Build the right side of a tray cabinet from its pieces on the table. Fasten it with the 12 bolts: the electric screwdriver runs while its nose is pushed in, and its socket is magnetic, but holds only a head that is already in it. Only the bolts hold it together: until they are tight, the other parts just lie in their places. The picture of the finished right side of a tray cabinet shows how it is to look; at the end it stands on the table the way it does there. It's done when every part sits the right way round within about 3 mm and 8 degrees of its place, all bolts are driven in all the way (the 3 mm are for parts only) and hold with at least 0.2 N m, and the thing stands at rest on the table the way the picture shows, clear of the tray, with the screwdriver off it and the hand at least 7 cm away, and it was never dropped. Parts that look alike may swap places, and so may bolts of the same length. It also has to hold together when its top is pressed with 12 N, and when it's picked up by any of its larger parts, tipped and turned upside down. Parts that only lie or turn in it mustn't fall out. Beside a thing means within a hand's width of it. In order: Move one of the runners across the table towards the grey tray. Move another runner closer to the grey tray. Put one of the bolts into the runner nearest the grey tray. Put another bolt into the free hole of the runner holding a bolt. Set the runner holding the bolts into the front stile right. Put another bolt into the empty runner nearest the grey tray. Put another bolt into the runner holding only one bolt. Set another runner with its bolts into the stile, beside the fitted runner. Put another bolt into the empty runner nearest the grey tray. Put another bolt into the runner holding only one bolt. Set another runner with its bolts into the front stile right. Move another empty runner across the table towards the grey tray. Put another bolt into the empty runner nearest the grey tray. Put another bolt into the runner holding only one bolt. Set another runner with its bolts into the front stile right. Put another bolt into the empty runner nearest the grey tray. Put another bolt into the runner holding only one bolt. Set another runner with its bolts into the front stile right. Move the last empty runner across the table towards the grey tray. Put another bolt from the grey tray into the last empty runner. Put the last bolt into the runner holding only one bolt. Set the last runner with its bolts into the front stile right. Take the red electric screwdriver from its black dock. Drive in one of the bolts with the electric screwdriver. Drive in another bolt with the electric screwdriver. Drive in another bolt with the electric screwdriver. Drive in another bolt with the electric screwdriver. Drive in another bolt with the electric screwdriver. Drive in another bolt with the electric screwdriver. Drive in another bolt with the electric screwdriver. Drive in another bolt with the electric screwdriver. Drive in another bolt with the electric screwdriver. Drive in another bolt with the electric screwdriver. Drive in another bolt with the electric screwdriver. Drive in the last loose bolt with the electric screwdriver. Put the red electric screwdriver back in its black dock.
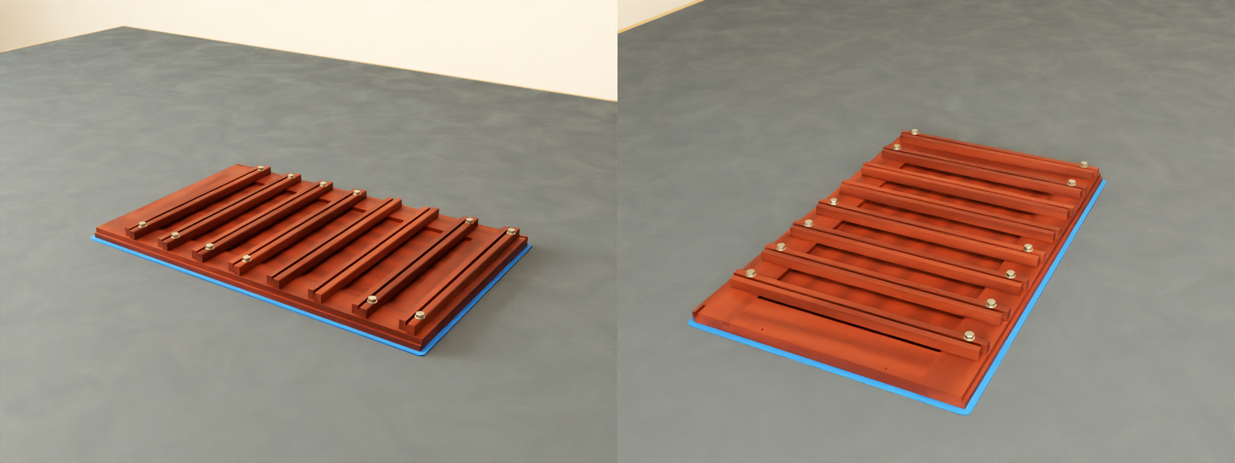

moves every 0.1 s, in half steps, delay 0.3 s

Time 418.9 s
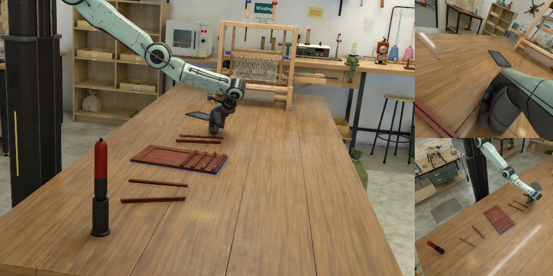C516 R515646761480598495483502599000t522543628i524570630m508552589r487548579e455562737

R500502503500486500500
R499500501500488500500e534442506
hold
hold
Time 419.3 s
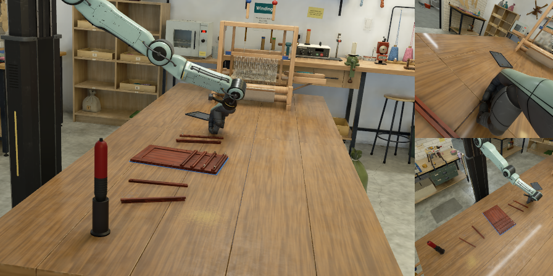C516 R515646762480598494478502597000t522543628i525570630m508552589r487548579e460554738

R500500500t500500501
hold
hold
hold
hold
